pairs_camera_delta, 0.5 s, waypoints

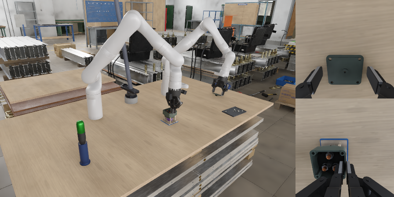R 157 69 1277, -1 92 39, 60 32 -74, 6. L 586 -49 1746, -24 94 23, -55 -33 77, 84. Camera 645, 1 -92 -38

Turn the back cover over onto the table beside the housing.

R: position x=+1 y=+0 z=+0 rotation rx=-0.1 ry=+0.2 rz=-0.2 grip=+2 | L: position x=+0 y=+4 z=+2 rotation rx=+0.0 ry=+0.0 rz=-0.1 grip=-40
